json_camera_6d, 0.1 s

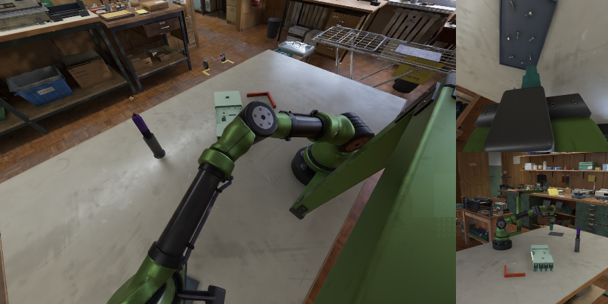R -107 315 358, 0 62 79, -12 -78 61, 0. Camera 536, 0 -58 -81
{"arm": {"position": [-0.107, 0.315, 0.358], "rotation": [-0.993, 0.090, -0.074, -0.117, -0.782, 0.613], "gripper": 0.000}}

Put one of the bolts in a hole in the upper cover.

{"arm": {"position": [-0.109, 0.329, 0.373], "rotation": [-0.983, 0.148, -0.109, -0.184, -0.794, 0.579], "gripper": 0.000}}
